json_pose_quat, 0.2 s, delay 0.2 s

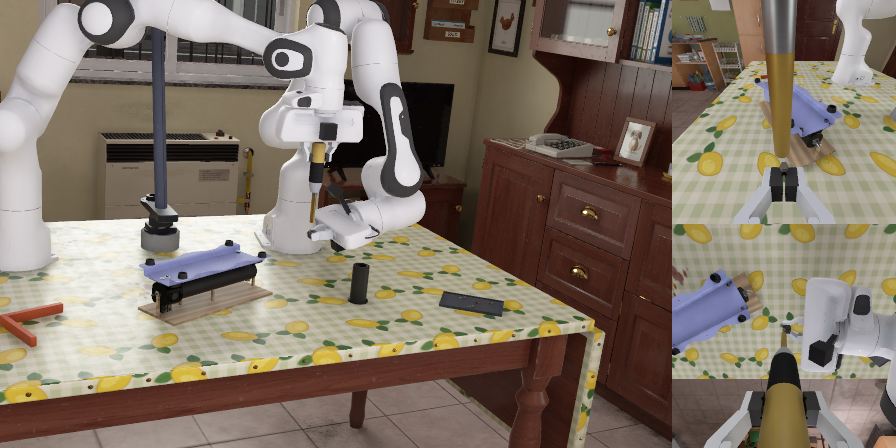R 417 235 334, -1 0 -100, 0 100 0, 31. L 415 244 149, 0 -97 -23, -100 0 0, 2. Camera 2086 -572 699, -85 44 -27, 44 89 9
{"right": {"position": [0.417, 0.235, 0.334], "rotation": [0.003, -0.002, -1.000, 0.002], "gripper": 0.031}, "left": {"position": [0.415, 0.244, 0.149], "rotation": [0.441, 0.554, -0.555, 0.437], "gripper": 0.002}}

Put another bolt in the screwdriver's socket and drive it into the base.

{"right": {"position": [0.418, 0.236, 0.321], "gripper": 0.000}, "left": {"rotation": [0.437, 0.557, -0.558, 0.433], "gripper": 0.003}}
